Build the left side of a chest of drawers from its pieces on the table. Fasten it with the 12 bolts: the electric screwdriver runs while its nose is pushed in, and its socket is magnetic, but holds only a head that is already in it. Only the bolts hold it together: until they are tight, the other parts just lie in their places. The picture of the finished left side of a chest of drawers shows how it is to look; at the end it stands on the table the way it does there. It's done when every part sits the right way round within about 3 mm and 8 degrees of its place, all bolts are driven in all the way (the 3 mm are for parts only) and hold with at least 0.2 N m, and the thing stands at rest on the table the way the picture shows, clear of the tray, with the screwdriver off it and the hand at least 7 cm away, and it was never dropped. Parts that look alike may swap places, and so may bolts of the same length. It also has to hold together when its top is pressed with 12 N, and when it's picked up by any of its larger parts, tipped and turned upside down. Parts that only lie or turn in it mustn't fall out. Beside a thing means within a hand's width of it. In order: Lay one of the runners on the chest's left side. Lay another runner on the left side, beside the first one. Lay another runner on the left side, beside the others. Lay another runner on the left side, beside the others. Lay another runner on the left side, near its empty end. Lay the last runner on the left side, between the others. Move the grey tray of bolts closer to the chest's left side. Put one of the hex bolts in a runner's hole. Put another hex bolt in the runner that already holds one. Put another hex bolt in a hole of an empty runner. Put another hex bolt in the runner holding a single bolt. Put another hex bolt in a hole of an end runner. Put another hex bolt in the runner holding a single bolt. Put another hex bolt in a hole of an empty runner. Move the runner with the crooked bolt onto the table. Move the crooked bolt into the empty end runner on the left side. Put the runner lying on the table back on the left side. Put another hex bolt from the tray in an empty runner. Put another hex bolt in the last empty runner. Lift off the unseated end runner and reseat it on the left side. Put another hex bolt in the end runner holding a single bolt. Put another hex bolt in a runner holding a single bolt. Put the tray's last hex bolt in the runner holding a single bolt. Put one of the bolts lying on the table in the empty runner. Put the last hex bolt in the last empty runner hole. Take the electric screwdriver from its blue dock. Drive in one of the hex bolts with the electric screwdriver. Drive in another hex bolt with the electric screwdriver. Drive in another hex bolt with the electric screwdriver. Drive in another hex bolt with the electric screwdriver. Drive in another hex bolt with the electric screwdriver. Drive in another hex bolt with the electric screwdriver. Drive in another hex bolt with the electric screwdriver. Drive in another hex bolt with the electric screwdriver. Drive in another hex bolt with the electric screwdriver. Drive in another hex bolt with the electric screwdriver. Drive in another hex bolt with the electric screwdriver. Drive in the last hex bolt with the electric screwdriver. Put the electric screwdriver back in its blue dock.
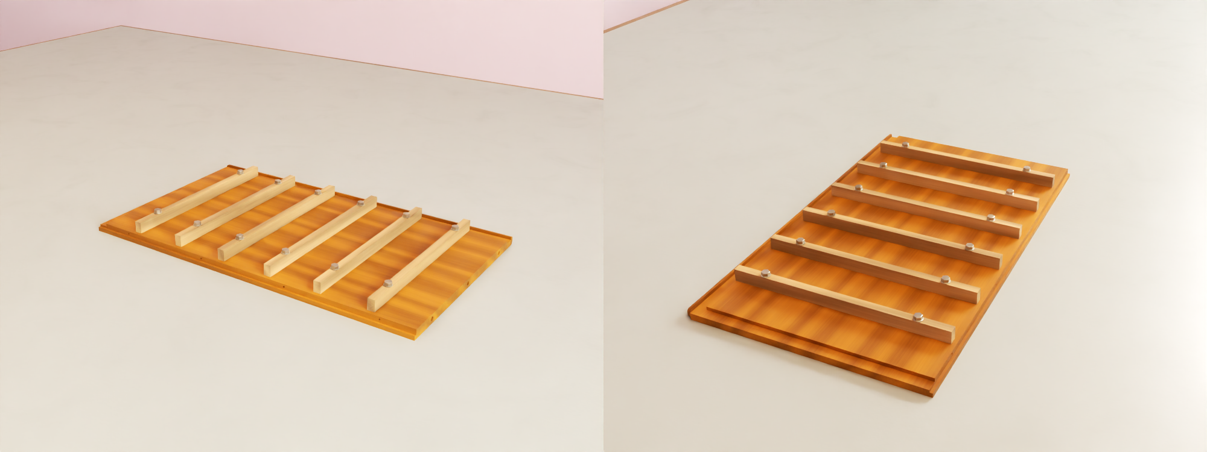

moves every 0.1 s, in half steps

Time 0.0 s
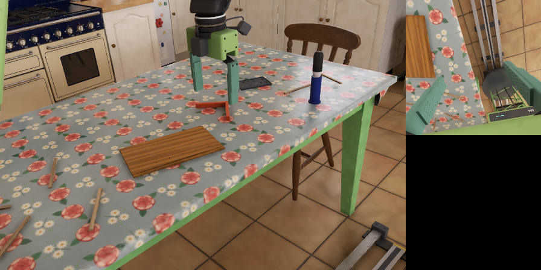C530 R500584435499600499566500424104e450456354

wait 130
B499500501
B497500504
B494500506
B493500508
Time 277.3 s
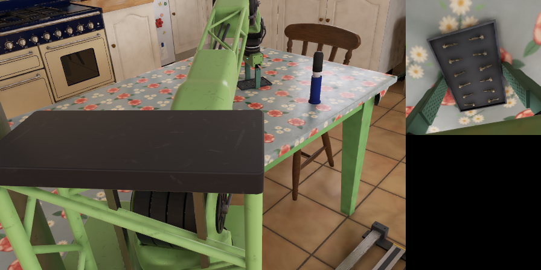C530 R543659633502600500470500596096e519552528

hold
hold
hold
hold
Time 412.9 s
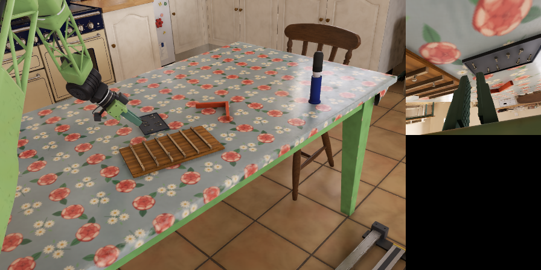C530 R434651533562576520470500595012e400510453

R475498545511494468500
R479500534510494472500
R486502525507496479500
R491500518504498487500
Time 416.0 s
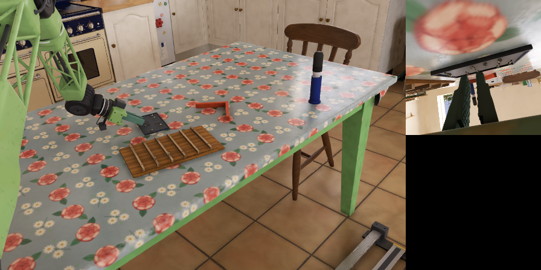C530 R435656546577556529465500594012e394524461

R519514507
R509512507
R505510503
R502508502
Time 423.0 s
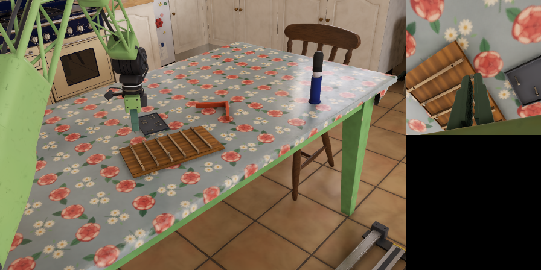C530 R431650515494599489485510598006e428499446

R491498459488508536500
R491498459487508534500
R494502462487508532500
R493506469489506530500
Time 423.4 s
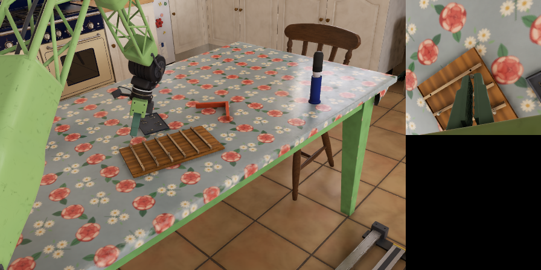C530 R429649506470594482488515598006e437500445

R492512475490506524500
R493518483493504517500
R494522491
R497522496499500504500
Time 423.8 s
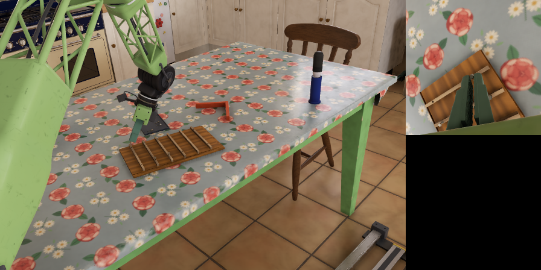C530 R428653503457588479489519598006e442504448

R498516498
R500508500
hold
R500502500
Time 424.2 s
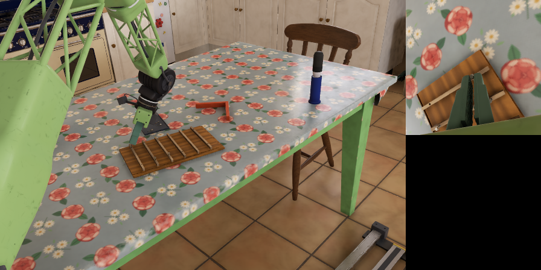C530 R427655502457587478489519598006e442506449

hold
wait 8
R500498500
R498496502
hold
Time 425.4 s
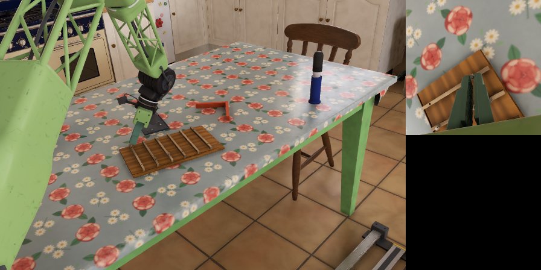C530 R427655503457588478489519598006e442506449

hold
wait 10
R502500500
hold
hold
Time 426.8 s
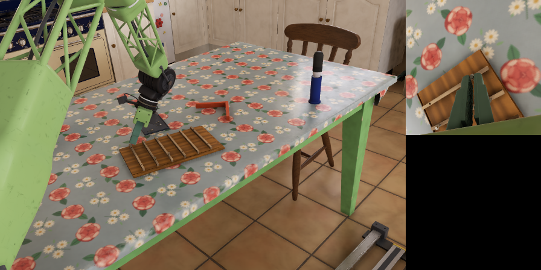C530 R428655503457588478489519598006e442506449

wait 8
R500502498
R500504498
R500506500
R500508502
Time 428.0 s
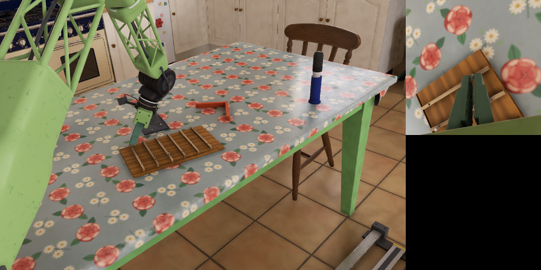C530 R427655503457588478489519598006e442506449

R500508500
R500508500
R500508500
R500508500
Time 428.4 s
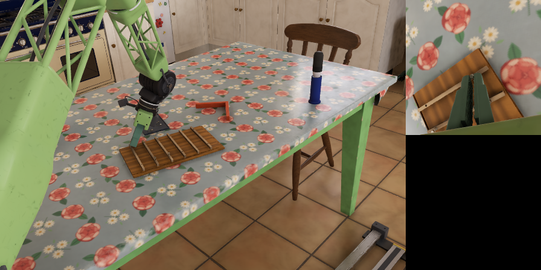C530 R427657503457588478489519598006e442507450

R500508500
R500506500
R500506500
R500506498
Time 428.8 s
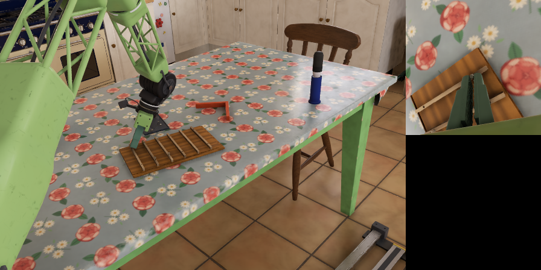C530 R427658503457587478489519598006e442508450

R500508500
R500510500
hold
hold
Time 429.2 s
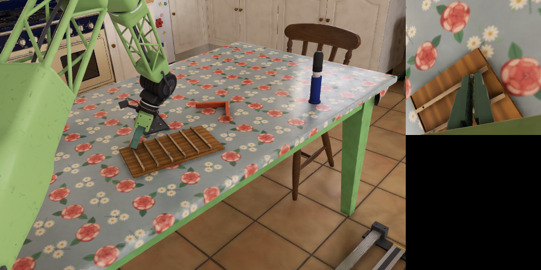C530 R427658503456587478489519598006e443509451

R498508500
hold
R500508500
hold
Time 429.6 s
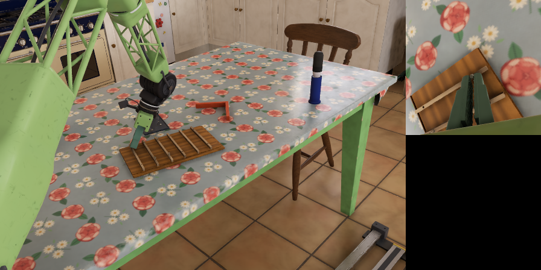C530 R427658503456587478489519598006e443509451

hold
hold
hold
hold
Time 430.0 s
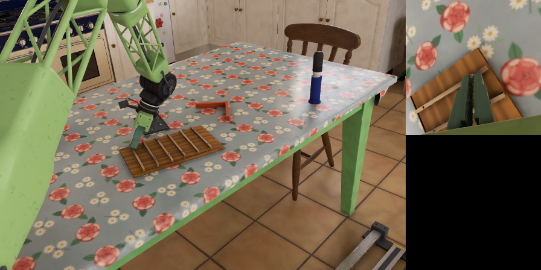C530 R427658503456587478489519598006e443509451

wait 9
R500506500
R500502500
R500500500
hold
hold
hold
hold
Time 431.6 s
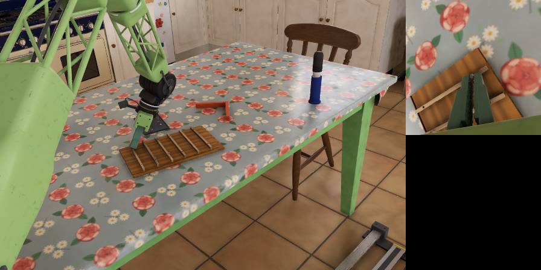C530 R427658503457588478489519598006e442508450

R502500500500500500514
R502500500500500500506
hold
hold
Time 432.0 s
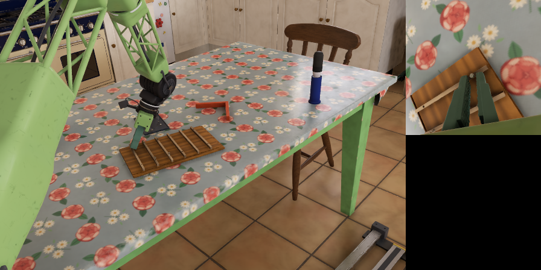C530 R428658503457588478489519598012e443508450

hold
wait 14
R498496500
R498490500
R500482500
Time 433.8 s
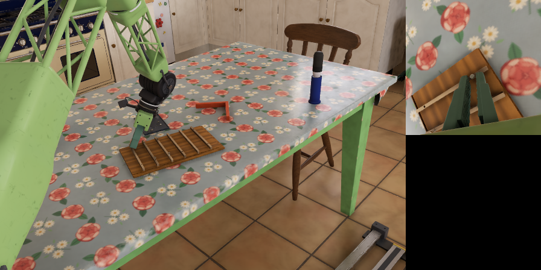C530 R427657503457588478489519598012e442508450

R500474502502500498500
R499472508503500491500
R499472516504498485500
R498482527505496479500
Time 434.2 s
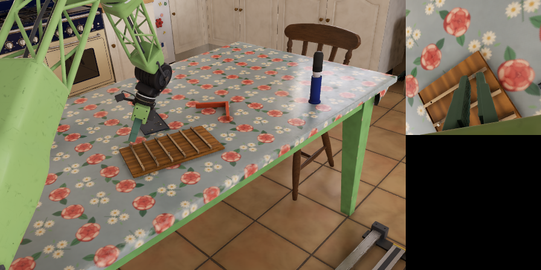C530 R427652504462590480489518598012e439503447

R498492537508496472500
R495498543509494468500
R493500546511494466500
R493500548510494464500
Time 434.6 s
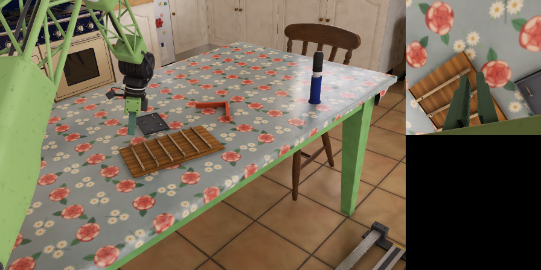C530 R427651513483597484489514598012e430501447

R495500547510494464500
R497500547512494464500
R497502547512492464500
R495502547510492462500
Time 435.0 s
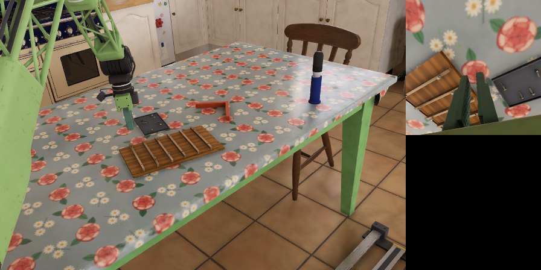C530 R426651523509599492487509599012e418502449

R495504547510494462500
R495504547512494464500
R497502547512494464500
R495502547510494462500
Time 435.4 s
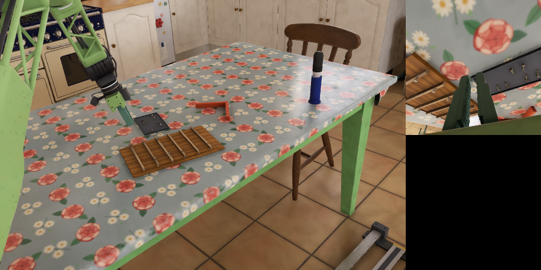C530 R425651533535594500485505599012e407507452

R493504548510494462500
R493504548510492462500
R495500545512492464500
R497500545512494464500
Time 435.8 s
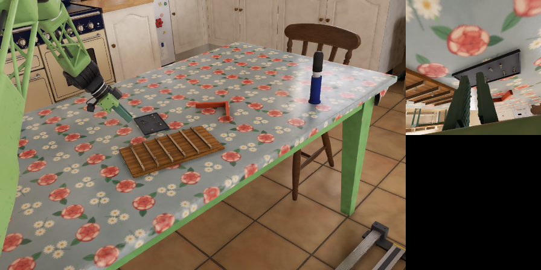C530 R424651541555583508481503598012e397516457

R497500545510494462500
R495502543510494464500
R494500539509494468500
R496498529508496474500
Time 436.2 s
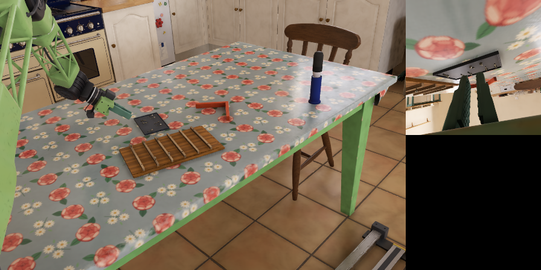C530 R422651552575564517477500597012e388526461

R499500520505496483500
R498500512504498489500
hold
hold
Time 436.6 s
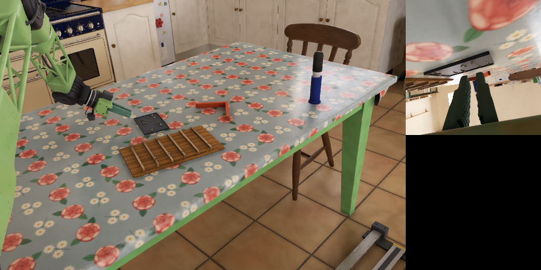C530 R422651555580556520476499597012e386530463

hold
hold
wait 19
R502500500
R506502501
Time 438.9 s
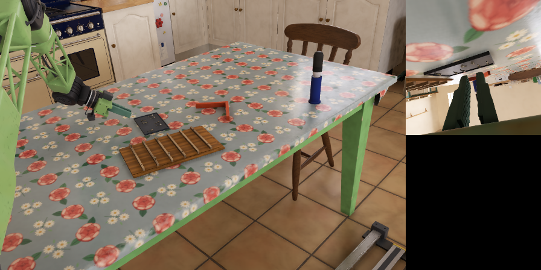C530 R422651555580556520476499597012e386530463

R513506504
R521514507
R528520510
R530522509
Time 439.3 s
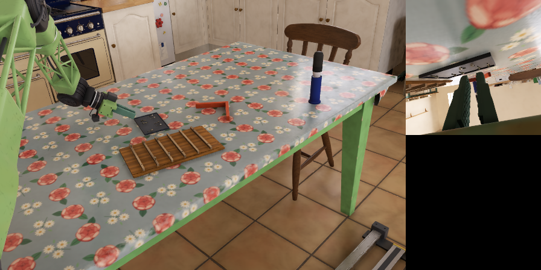C530 R426653556580556520476499597012e389533464

R530520507
R523514506
R515510504
R508510501
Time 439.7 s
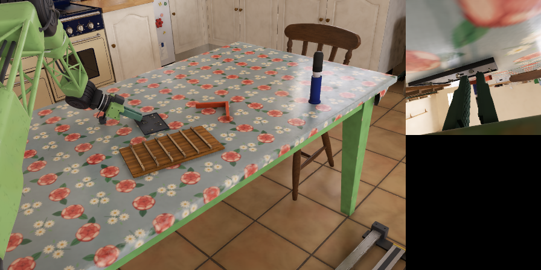C530 R431657557580556520476499597012e392536466

R506508499
R504508499
R502506500
R502506500
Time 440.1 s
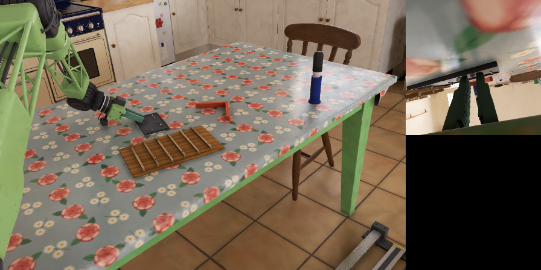C530 R432658557580556520476499597012e392537467

hold
hold
R500502502
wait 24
R500502500500500500488
hold
